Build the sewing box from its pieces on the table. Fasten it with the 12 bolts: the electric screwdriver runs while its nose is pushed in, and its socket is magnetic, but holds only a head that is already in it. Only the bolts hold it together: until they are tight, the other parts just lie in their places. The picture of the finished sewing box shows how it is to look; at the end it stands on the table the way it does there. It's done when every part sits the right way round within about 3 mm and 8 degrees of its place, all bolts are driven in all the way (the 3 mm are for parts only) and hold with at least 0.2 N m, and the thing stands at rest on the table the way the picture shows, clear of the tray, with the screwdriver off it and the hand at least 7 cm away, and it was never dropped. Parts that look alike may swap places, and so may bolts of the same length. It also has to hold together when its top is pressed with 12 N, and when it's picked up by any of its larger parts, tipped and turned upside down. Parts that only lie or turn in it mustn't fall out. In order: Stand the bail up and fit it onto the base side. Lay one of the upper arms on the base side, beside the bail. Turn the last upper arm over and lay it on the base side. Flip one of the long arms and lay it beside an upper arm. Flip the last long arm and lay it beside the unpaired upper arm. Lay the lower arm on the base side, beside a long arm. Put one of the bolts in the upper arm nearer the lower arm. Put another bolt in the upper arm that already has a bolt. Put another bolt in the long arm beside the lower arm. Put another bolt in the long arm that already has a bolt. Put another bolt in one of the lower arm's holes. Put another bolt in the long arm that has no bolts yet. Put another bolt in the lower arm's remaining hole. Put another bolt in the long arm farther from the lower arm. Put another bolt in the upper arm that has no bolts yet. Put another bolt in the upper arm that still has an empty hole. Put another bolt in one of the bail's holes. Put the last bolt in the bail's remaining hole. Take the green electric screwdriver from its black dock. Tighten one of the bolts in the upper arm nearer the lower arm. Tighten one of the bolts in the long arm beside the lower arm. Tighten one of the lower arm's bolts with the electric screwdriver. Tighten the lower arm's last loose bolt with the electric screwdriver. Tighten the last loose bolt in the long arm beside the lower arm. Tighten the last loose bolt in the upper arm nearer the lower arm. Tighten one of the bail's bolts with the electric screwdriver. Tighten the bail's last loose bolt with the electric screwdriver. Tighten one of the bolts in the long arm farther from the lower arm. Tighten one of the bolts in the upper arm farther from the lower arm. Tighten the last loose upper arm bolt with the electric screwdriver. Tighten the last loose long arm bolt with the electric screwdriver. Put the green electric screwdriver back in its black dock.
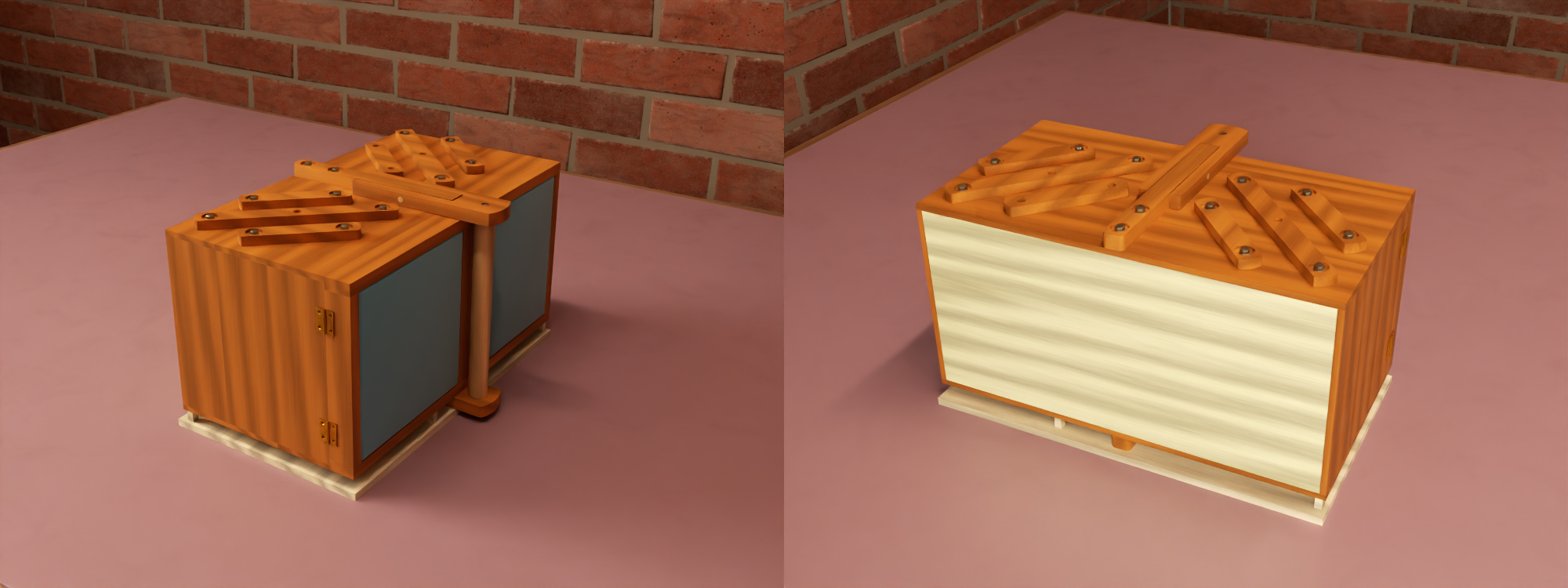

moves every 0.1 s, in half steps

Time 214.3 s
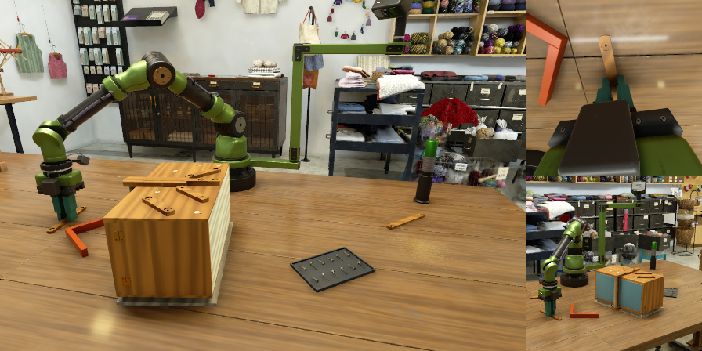C520 R369602443500600500400500504015e432505466

R499464498
R502434492500498500500
R513416483500492500500
R525410472500486500500e536466507
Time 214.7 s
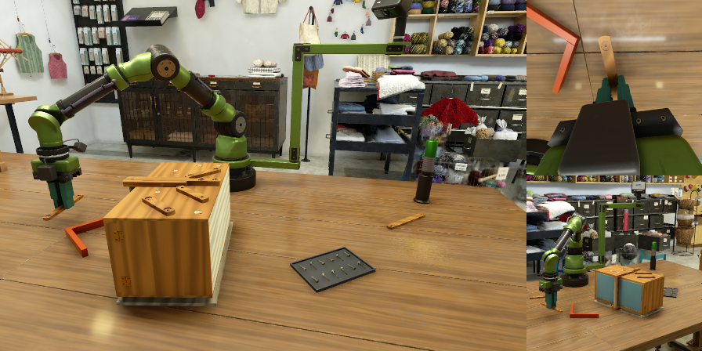C520 R370592441500600499400500502015e436500468

R538414462502480499500
R547422454502476499500
R555430447500472500500
R559436443500472500500
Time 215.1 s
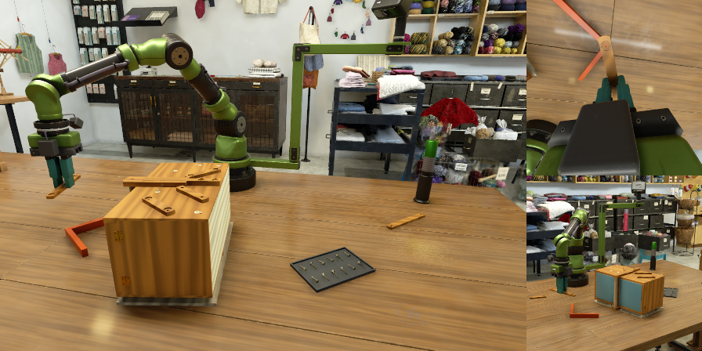C520 R380572431500600500401500484015e445493470

R564442442500472500500
R568448442499472498500
R573454442499472498500
R575458442500472500500
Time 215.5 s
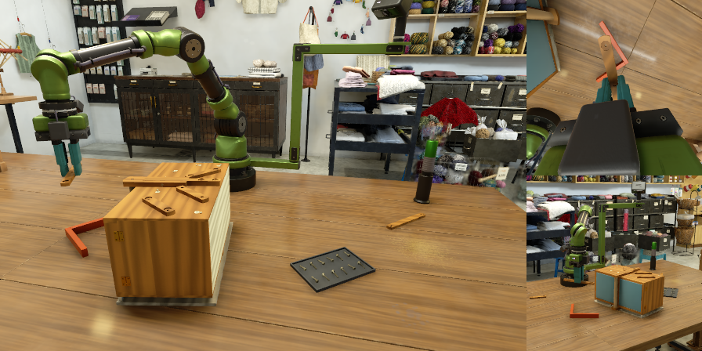C520 R392562420500600499406500466015e452490470

R577464441500472500500
R577468441500472500500
R582472441500474500500
R585474444500474500500
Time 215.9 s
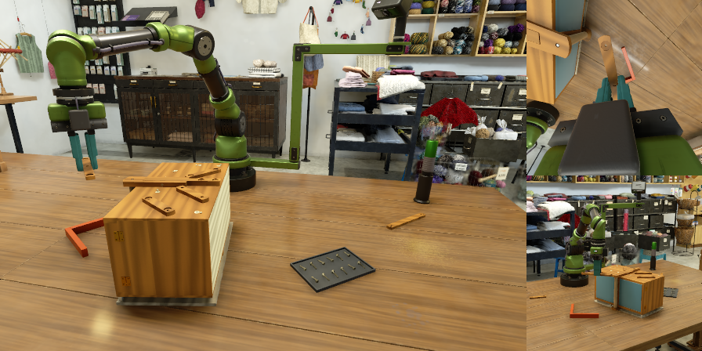C520 R412553406500600500416500445015e458489469

R586478445502476499500
R587482447501476497500e532512479
R590486448499478498500
R592490451500482500500
